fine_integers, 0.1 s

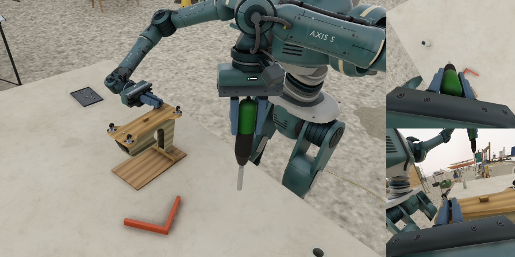R 423 -218 204, -27 96 -2, 96 27 0, 8. L 510 264 424, 7 12 -99, 82 -58 -1, 34. Base. Camera 896 612 800, -48 -64 -60, -80 60 0
42280,-21797,20380,-10166,-13420,-9915,790,51016,26409,42402,-27211,-14069,-1865,3359,0,0,0

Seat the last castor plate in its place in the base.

42244,-21756,19827,-10174,-13407,-9911,0,50962,26388,42559,-27211,-14071,-1870,0,0,-4,0
